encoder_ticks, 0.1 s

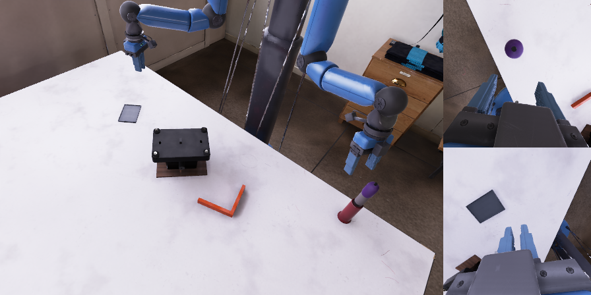R joints 30 -4 106 0 -102 39, 367 -379 183, 0 0 -100, -93 -36 0, 15. L joints 62 -5 114 1 -97 -4, 250 536 225, 10 17 -98, 85 -53 -1, 70. Torso joints 838. Base. Camera 935 494 835, -54 -38 -75, -65 75 9
2387,2004,3251,2048,888,2493,15,2756,1992,3341,2055,942,2001,70,838,0,0,2048

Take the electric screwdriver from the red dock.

2387,2004,3251,2047,889,2494,15,2775,2002,3335,2049,941,2043,70,838,0,0,2048
